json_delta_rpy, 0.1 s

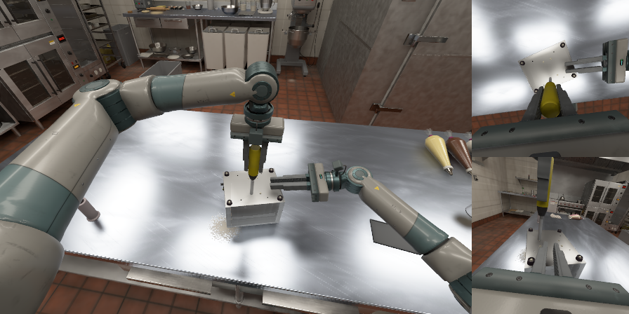R 598 -49 181, 0 97 -24, 100 0 0, 15. L 560 24 292, 0 0 -100, 0 -100 0, 32. Camera 137 12 733, 71 11 -69, 15 -99 0

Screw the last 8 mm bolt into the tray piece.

{"left": {"position": {"x": 0.4, "y": 0.3, "z": 0.0}, "grip": 0.18}}
